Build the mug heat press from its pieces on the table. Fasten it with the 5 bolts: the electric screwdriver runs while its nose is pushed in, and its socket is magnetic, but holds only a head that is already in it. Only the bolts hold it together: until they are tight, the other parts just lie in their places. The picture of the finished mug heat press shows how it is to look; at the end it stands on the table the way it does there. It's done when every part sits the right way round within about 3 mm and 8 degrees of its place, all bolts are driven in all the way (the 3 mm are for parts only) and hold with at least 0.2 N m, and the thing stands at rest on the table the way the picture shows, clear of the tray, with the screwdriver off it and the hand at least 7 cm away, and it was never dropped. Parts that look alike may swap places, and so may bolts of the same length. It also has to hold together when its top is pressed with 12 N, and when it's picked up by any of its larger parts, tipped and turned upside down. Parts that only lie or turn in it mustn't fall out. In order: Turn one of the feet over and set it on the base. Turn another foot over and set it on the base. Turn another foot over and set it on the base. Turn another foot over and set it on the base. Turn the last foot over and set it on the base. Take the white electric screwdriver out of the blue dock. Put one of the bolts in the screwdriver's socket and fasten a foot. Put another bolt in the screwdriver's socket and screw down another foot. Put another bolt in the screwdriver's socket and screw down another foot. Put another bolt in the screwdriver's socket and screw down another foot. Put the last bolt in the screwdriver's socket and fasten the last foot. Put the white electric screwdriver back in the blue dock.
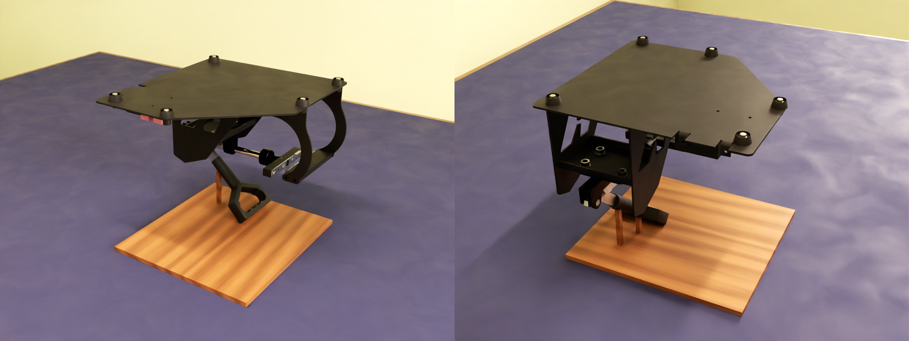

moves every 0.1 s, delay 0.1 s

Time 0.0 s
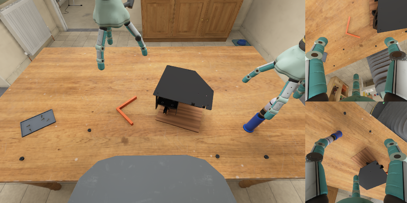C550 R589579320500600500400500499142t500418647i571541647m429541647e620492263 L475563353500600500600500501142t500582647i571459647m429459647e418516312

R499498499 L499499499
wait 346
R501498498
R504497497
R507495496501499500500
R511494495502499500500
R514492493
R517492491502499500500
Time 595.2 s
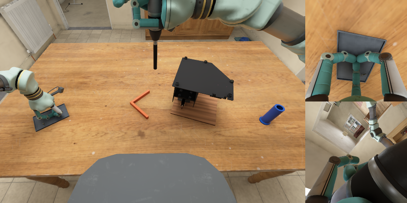C551 R481523330400501500501516401002t500500636i495497583m514484580e604546310 L378649350501600500597499476001t500510630i508496629m493497629e372554288

Rm464518440 Lt500497499i496502498m504502498
Rm466518441 L501500498i496502498m503501498
Rm464518440 Lt500499501i498501500m502500500
Rm466518441
Rm464518440 L501501499
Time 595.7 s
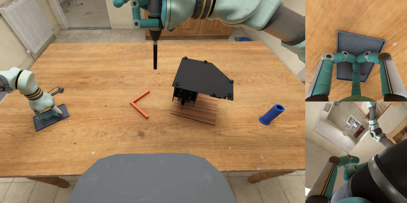C551 R481523330400501500501516401002t500500636i495497583m514484580e604546310 L378649350501600501597499476000t500509630i507496630m494497630e372554288

Rm466518441 Lt500499500
Rm464518440 Li497501499m502501499
Rm466518441 L501501499
Rm464518440
Rm466518441 L501500499
Rm464518440 L500499499
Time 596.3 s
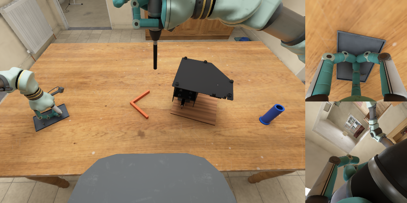C551 R481523330400501500501516401002t500500636i495497583m514484580e603546310 L378649350501600501597499476000t500508630i507496630m494496630e372554289

Rm466518441
Rm464518440 L501498499
Rm466518441
Rm464518440 L501497499
Rm466518441
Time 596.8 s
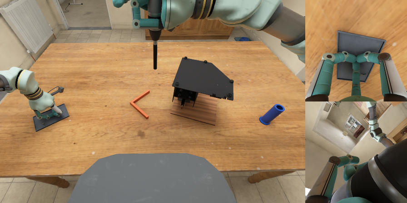C551 R481523330400501499501516401002t500500636i495497583m514484580e604546310 L378649350501600500597499476000t500509631i507496631m494496630e372554288

Rm464518440 L501496499
Rm466518441 L501496499
Rm464518440
Rm466518441
Rm464518440
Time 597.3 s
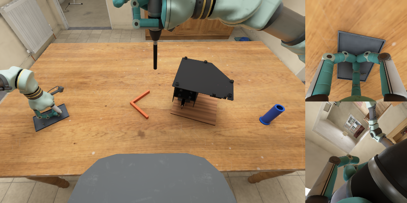C551 R481523330400501499501516401002t500500636i495497583m514484580e604546310 L378648350501600500597499476000t500509631i507496631m494496631e372554288

Rm466518441
Rm464518440
Rm466518441
Rm464518440
Rm466518441
Rm464518440
Rm466518441
Rm464518440
Rm466518441
Rm464518440
Rm466518441
Rm464518440 L501497499
Rm466518441 L501496499
Rm464518440 L501493499
Rm466518441 L501489498
Rm464518440 L504484498500501499500
Rm466518441 L509478498500502498500
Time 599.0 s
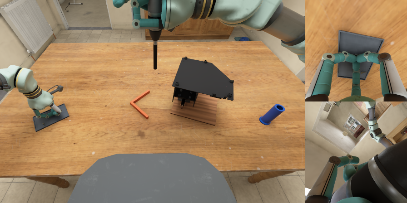C551 R481523330400501499501516401002t500500636i495497583m514484580e604546310 L378647350501600500597499476000t500509631i507496631m494496631e372553288

Rm464518440 L517474497501503495500
Rm466518441 L525470495502504492500
Rm464518440 L535467493502506488500
Rm466518441 L542465491503507484500
Rm464518440 L549464490503509480500
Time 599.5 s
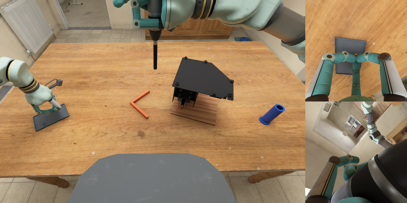C551 R481523330400501499501516401002t500500636i495497583m514484580e604546310 L387636348511599502595490470000t500509631i507496631m494496631e369548284

Rm466518441 L554463490505510477500
Rm464518440 L557461490505511475500
Rm466518441 L557460490506512473500
Rm464518440 L557460490507512472500
Rm466518441 L557461489508512471500
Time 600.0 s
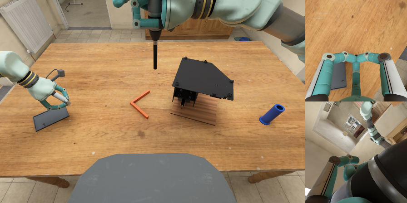C551 R481523330400501499501516401002t500500636i495497583m514484580e604546310 L410621345543590504582463456000t500509631i507496631m494496631e365547278

Rm464518440 L557462489509512470500e497508494
Rm466518441 L557464488510512470500
Rm464518440 L558464489510512471500
Rm466518441 L558464489511511473500
Rm464518440 L560463490511511474500
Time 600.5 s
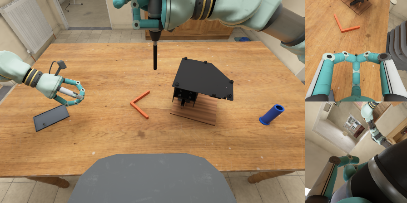C551 R481524330400501499501516401002t500500636i495497583m514484580e604546310 L434606341576565504553442438000t500509631i507496631m494496631e363551274

Rm466518441 L561463491512510475500
Rm464518440 L562463491512508477500
Rm466518441 L561463491512507478500e509514516
R502500497m464518440 L560463490512506479500
R502502496m466518441 L559464490512505480500
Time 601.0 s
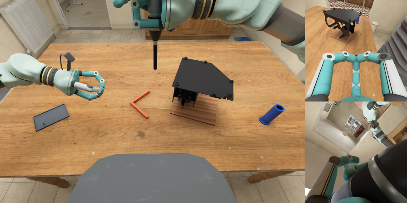C551 R481524330400501500501516401002t500500636i495497583m514484580e604546310 L459590337593536502524441423000t500509631i507496631m494496631e365557278

R501502497m464518440 L560467490511503482500
R499502498m466518441 L560472491509502485500
R497503499m464518440 L557479492507501488500e522516527
R496504499m466518441 L553484493506501491500
R496505499m464518440 L545490495504500494500
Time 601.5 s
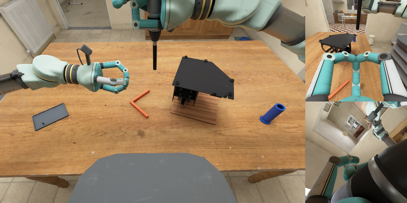C551 R481522330400501498502516401002t500500636i495497583m514484580e604544312 L483575334599515502509448415000t500509631i507496631m494496631e372560285

R495506499m466518441 L538495497
R495505499m464518440 L528498499
R495503499m466518441 L520499500500500499500
R496502500m464518440 L513500499
Rm466518441 L508500499
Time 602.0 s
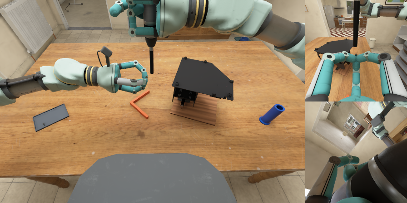C551 R479528330400501499501516401002t500500636i495497583m514484580e602548311 L496577334599510501506450413000t500509631i507496631m494496631e378566294

R499500499m464518440
Rm466518441
Rm464518440
Rm466518441
Rm464518440
Rm466518441
Rm464518440
Rm466518441
Rm464518440
Rm466518441
Rm464518440
Rm466518441
Rm464518440
Rm466518441
Rm464518440
Rm466518441
Rm464518440
Rm466518441
Rm464518440
Rm466518441
Rm464518440
Rm466518441
Rm464518440
Rm466518441
Rm464518440
Rm466518441
Rm464518440
Rm466518441
Rm464518440
Rm466518441
Rm464518440
Rm466518441
Rm464518440
Rm466518441
Rm464518440
R500499498m466518441
R499500498m464518440
R498502497m466518441
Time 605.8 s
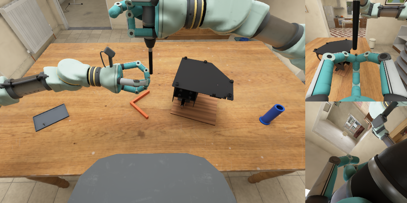C551 R478528330400501499501516401002t500500636i495497583m514484580e602548311 L497577334599510501506450413000t500509631i507496631m494496631e379567295

R497503497m464518440
R497503496m466518441
R498503497m464518440
Rm466518441 L501498498
Rm464518440
